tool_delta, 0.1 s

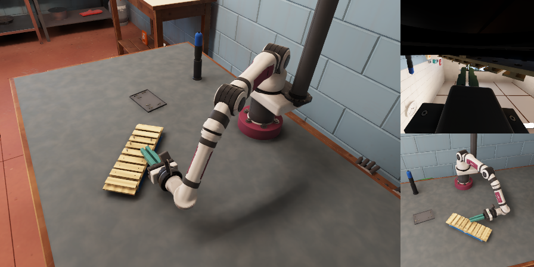R -151 632 632, -56 12 82, -83 -5 -56, 6. Camera 685, 3 66 75, 100 -4 0

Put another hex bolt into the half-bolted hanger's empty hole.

R502500500500500500494
